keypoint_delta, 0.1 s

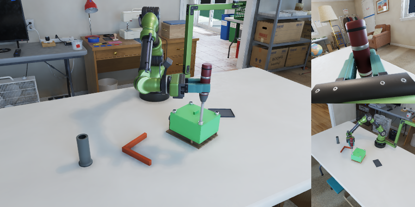R 177 327 809, 99 -4 -13, -13 0 -99, 34. Camera 581, 0 44 90, 100 -1 0

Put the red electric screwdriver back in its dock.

R499503501496504467504504534
